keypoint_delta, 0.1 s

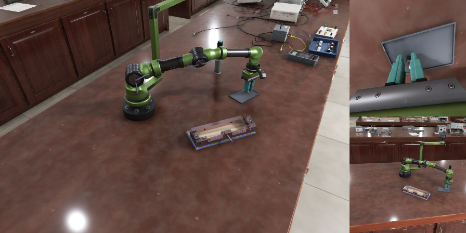R 394 782 1187, -1 100 1, -84 0 -54, 17. Camera 1572, -1 63 77, 100 2 0

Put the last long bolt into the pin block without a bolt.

R501509499
